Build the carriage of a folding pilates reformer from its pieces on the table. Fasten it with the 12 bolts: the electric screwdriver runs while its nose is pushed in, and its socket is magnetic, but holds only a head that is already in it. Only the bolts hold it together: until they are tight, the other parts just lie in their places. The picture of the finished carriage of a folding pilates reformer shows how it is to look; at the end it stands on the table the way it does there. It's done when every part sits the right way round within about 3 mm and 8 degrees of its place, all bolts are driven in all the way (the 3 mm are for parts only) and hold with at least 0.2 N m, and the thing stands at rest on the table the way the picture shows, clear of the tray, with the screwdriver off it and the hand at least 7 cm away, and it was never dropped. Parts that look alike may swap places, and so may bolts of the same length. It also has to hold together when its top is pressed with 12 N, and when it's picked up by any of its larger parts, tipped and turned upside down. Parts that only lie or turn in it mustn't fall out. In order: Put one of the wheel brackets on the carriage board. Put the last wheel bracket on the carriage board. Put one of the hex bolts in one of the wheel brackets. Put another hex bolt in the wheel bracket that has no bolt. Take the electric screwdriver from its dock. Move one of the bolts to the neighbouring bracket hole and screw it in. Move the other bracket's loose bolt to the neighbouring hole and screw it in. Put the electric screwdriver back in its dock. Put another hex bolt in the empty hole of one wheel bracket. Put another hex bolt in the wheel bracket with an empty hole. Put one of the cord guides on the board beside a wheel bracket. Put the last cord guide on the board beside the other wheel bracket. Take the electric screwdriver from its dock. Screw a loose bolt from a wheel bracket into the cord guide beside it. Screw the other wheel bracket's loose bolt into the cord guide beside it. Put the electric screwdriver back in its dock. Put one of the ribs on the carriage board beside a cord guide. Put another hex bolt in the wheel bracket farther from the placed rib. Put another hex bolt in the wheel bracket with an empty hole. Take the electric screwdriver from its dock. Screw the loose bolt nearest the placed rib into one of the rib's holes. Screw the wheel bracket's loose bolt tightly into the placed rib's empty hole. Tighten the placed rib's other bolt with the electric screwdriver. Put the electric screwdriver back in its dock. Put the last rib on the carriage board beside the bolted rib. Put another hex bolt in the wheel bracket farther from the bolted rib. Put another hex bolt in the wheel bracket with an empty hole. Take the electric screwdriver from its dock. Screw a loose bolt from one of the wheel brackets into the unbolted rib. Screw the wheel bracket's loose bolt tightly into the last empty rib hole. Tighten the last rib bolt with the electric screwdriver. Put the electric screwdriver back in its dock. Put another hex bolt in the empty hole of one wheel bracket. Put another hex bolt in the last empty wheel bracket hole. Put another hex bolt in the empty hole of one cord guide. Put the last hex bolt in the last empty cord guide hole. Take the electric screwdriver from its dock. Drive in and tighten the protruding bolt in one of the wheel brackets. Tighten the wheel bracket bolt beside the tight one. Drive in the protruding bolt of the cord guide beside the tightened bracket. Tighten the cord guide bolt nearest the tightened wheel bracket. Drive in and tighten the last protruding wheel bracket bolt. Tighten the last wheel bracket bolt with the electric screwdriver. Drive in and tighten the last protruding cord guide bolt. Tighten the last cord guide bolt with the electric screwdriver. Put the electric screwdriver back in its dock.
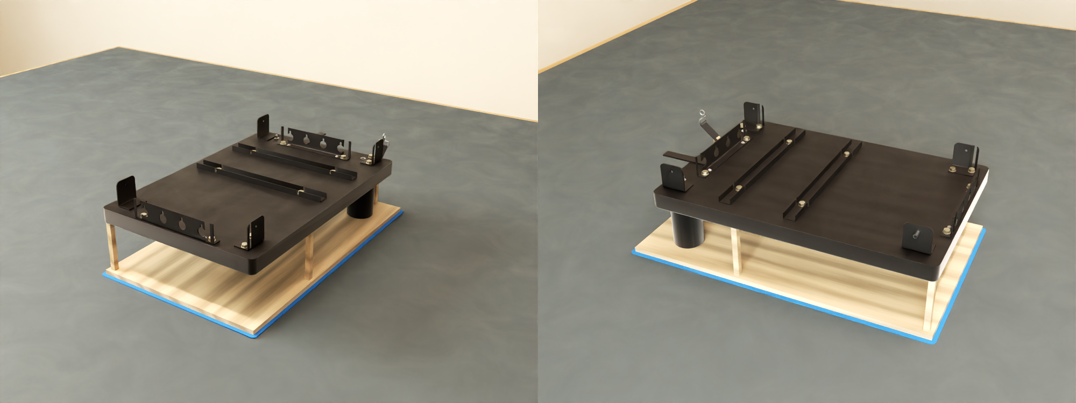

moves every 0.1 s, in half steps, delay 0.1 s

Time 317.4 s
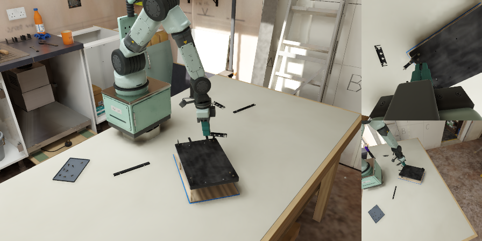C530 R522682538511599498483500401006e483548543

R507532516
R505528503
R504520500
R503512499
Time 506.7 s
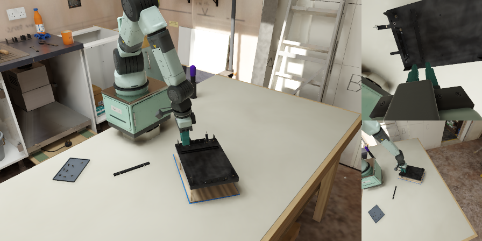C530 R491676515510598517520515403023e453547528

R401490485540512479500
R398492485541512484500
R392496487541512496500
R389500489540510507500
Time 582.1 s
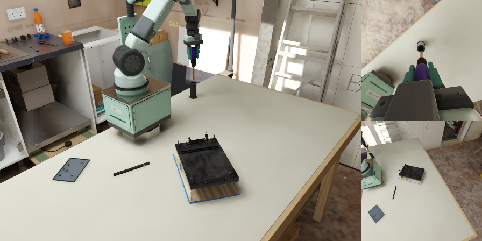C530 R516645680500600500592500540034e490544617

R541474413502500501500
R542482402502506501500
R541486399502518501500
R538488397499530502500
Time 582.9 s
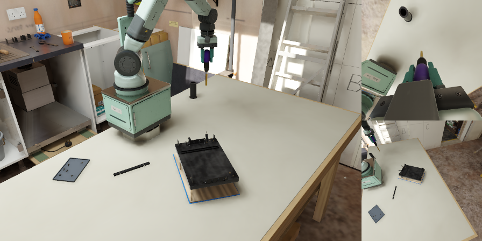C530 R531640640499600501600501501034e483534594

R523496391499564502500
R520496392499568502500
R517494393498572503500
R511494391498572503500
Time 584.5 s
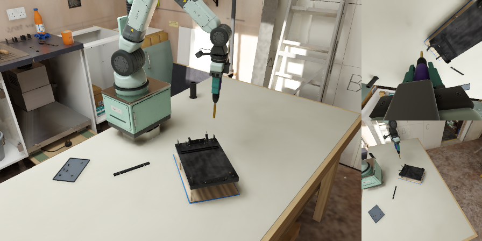C530 R531640549494600504461502408034e475532571

R486526432497530501500
R489532455497520501500
R493532475499514502500
R498524492
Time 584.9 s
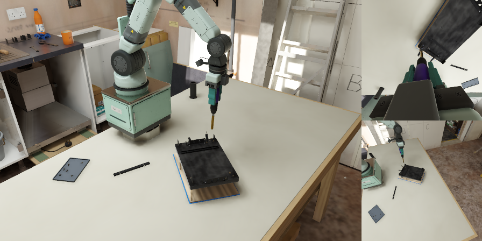C530 R529647538494600504445500416034e479535566

R499510497500502500500
hold
hold
hold
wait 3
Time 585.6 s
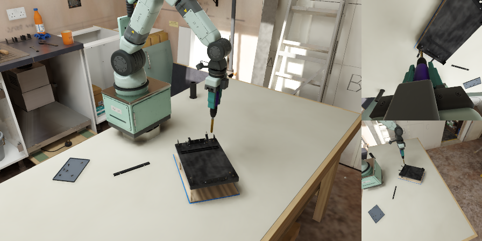C530 R529648538494600504445500417034e479535565

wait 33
R502500501
R501508503
R501518503
R499526502
R499526502
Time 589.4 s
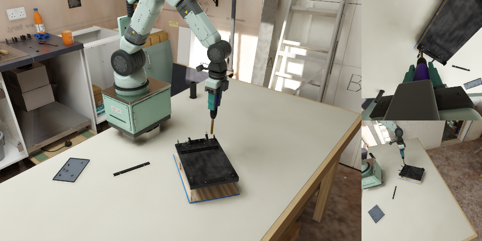C530 R529653538494600504445500417034e481537565

R499524502
R499518502
hold
R500502500
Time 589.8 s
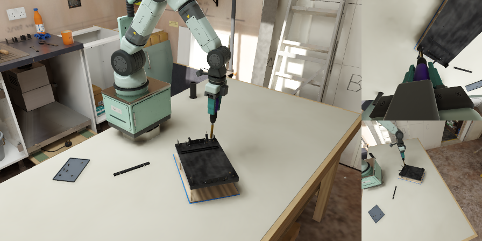C530 R529656539494600504445500417034e483538564

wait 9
R500500500
hold
R500502500
hold
hold
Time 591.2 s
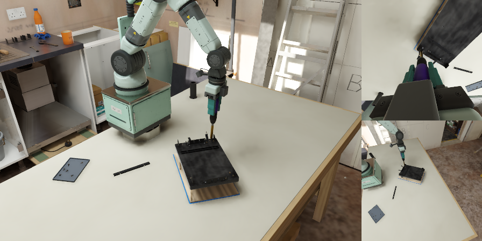C530 R529657538494600504445500417034e484538563

R500500500
hold
hold
hold
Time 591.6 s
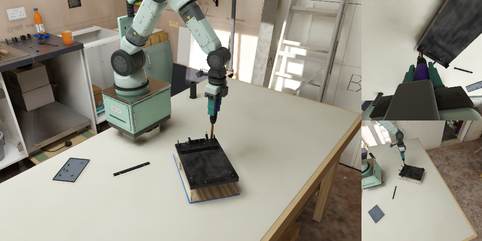C530 R529657539494600504445500417034e484538563

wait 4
R498500499500498500500
R498500499500488500500
R498500499500472500500
R500500500501462498500
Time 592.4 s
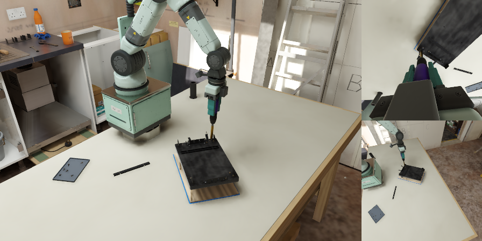C530 R529657539494600504453501412034e483538563

R500500500503460499500
R500500500503460499500
R500500500501460498500
R500498500501458498500
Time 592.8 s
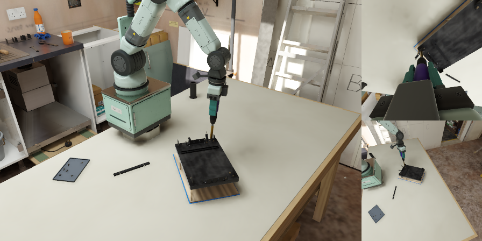C530 R529657539494600504480503402034e482539560

R500498500501458498500
R500500500501460498500
R500500500502460497500
R500500500504460498500
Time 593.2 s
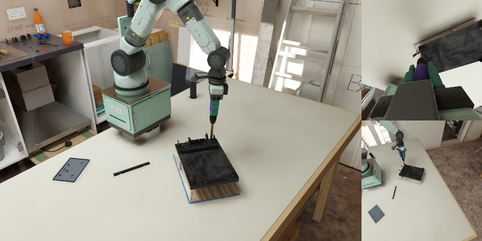C530 R529657539494600504507504400034e481539559

R499500497501460498500
R500500500501472498500
R500500500500488500500
hold
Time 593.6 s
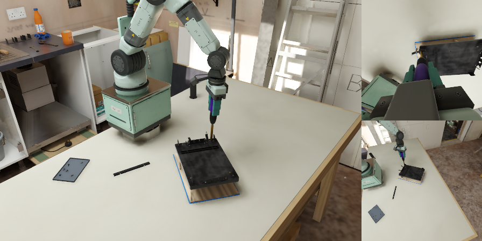C530 R529657539494600504530506405034e480539557

hold
hold
R498500499
hold
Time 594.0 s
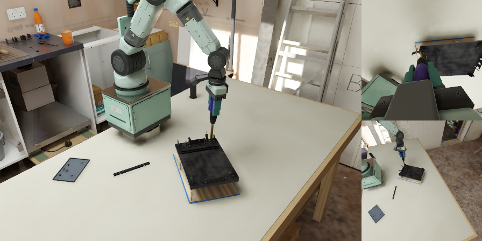C530 R529657539494600504530506405034e480539557

hold
hold
hold
hold
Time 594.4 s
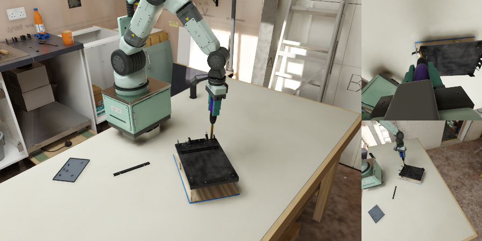C530 R529657539494600504530506405034e480539557

hold
hold
hold
hold
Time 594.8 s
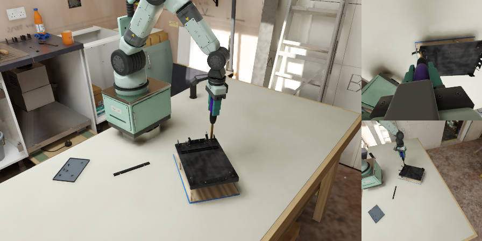C530 R529657539494600504530506405034e480539557

hold
R500500500500490500500
R500500500500476500500
R500500500501464498500
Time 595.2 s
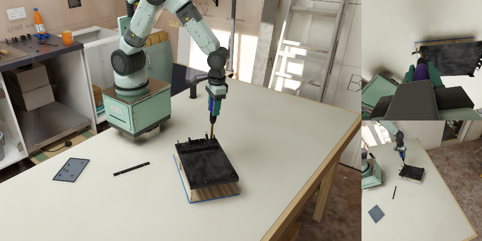C530 R529657539494600504534506406034e480539556

R498500499501460498500
R499500497501460498500
R501500498501460498500
R501500498501460498500
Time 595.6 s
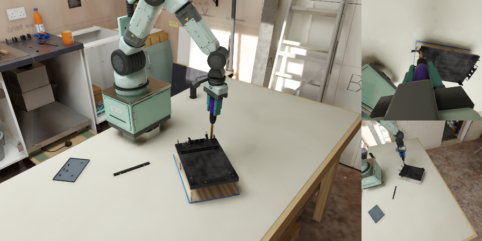C530 R529657539494600504559507420034e479539554

R500500500501460498500
R500502500501458498500
R500502500502458497500
R500502500501468498500
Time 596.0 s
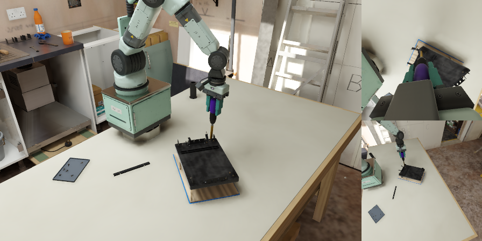C530 R529657539494600504580507441034e477540552

hold
hold
hold
hold
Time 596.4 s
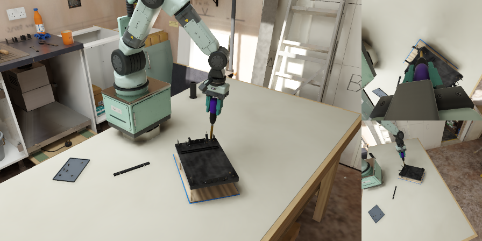C530 R529657539494600504586507449034e477540551

hold
hold
Re496502491
hold
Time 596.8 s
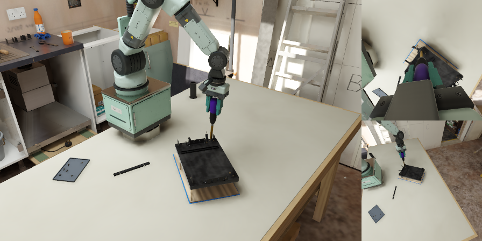C530 R529657539494600504586507449034e477540551

hold
hold
hold
hold
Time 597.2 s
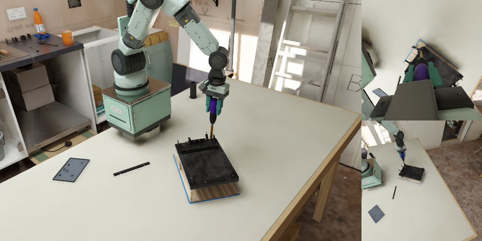C530 R529657539494600504586507449034e477540550

hold
hold
hold
hold
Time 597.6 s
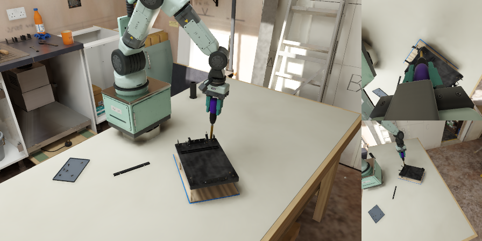C530 R529657539494600504586507449034e477540550

hold
hold
hold
R500498500
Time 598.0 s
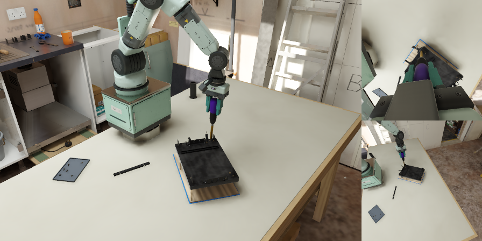C530 R529657539494600504586507449034e477540550

R500496500
R500492500
R498486499500504500500
R497476498500514500500
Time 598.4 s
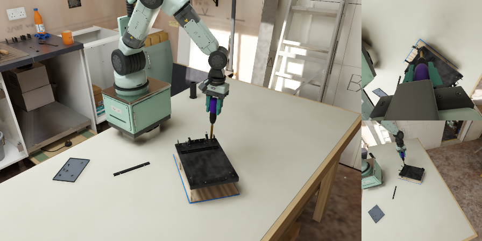C530 R528656539494600504586507449034e476539551

R495468497497532501500
R497470498496558502500
R500478500495578504500
R503484499495588504500
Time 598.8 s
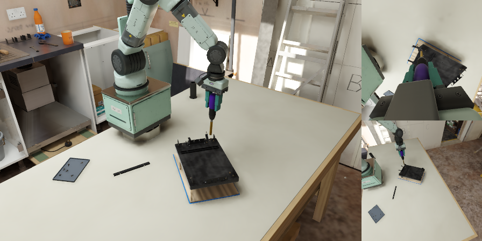C530 R528650538494600504566507425034e474536556

R504486500495588504500
R504486500495588504500
R505484499495588504500
R505486499495586504500
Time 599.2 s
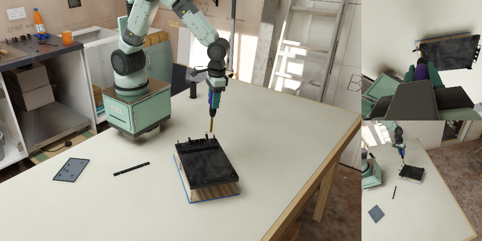C530 R528648538494600504508504400034e476535560

R507490499495584504500
R504504500495576504500
R502512501496558502500
R500510500499534502500
